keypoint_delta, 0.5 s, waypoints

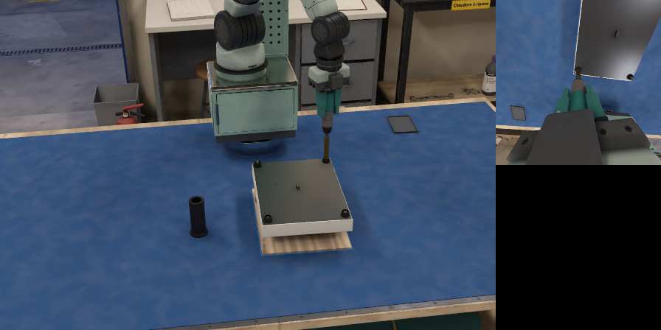R 189 773 1540, 1 100 0, -92 1 -39, 30. Camera 1024, -1 52 85, 100 3 0

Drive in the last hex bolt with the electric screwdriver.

R458463450494501489508501509
